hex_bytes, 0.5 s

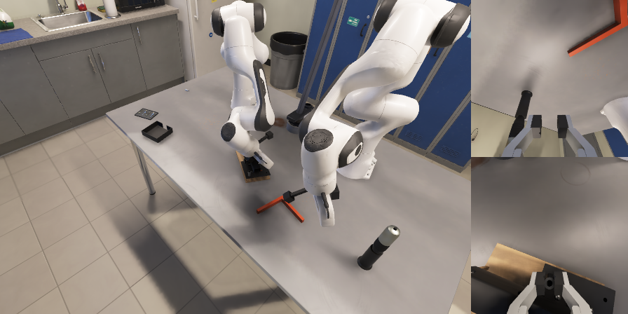R 134 781 821, 54 77 34, 54 0 -84, 11. L 281 651 460, 26 96 0, 2 0 100, 19. Camera 841, 1 69 72, 100 -2 0

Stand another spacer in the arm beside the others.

7EE806819800800800AD5800800800800800800C3B
